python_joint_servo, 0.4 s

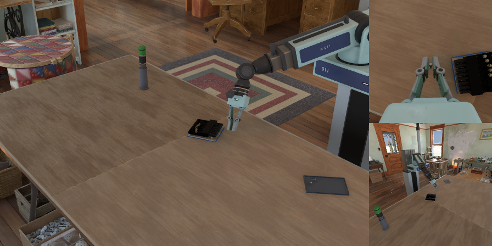R joints 28 74 23 24 31 -56 120, 595 -175 83, 50 22 -84, 33 -94 -5, 8. Torso joints 685. Base. Camera 1782 924 1040, -56 -66 -50, -76 65 -1
arm.servo_j([0.484, 1.288, 0.023, 0.024, 0.549, -0.979, 2.092])
arm.gripper.move(0.008)
torso.move(0.685)
base.move(0.000, 0.000, 0.000)

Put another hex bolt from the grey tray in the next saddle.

arm.servo_j([0.782, 1.183, 0.053, 0.053, 1.144, -1.096, 1.420])
arm.gripper.move(0.007)
